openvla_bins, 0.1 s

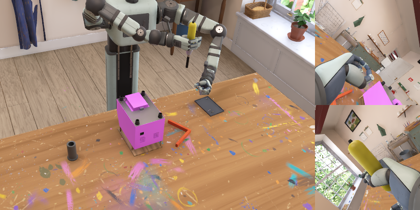R 187 -290 1546, 94 -21 28, 35 60 -71, 0, tips 12 46 97, 17 38 103, 4 33 100, -10 37 102. L 186 -79 1680, -79 16 -59, -57 -55 61, 0, tips 15 -35 90, 16 -45 91, 5 -38 53, -8 -36 47. Base. Camera 1218, 7 -77 -63

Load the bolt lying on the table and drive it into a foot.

128 128 128 128 128 128 1 128 128 128 128 128 128 128 128 128 128 128 128 128 128 128 128 128 128 0 128 128 128 128 128 128 128 128 128 128 128 128 128 128 128
